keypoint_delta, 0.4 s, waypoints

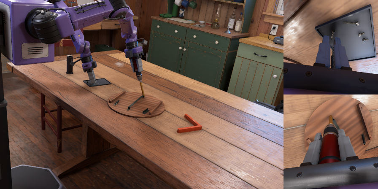R 34 479 1504, 33 93 -13, 69 -33 -64, 31. L -220 610 1596, 34 94 -2, 4 1 100, 10. Base. Camera 639, 5 38 92, 99 -12 0

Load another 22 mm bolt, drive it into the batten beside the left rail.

R489488504526488479483508519 L500500500501500504500500495 B500500500
